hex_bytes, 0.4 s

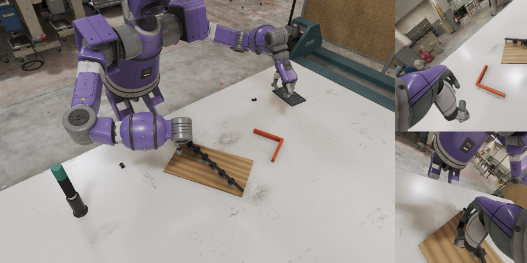R -64 767 707, -1 100 0, -1 0 100, 9, tips 17 30 106, 18 64 107, 7 45 63, -10 43 56. L 342 664 919, 0 100 0, -46 0 89, 20, tips 16 -23 106, 17 -71 107, 6 -44 74, -10 -41 66. Base. Camera 1596, 0 69 72, 100 -1 0

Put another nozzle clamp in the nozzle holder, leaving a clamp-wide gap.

58A6C48498037F3B95FFF800800800800800800800800800800800800800800800800800800CAF800800800800800800800800800800800800800800800
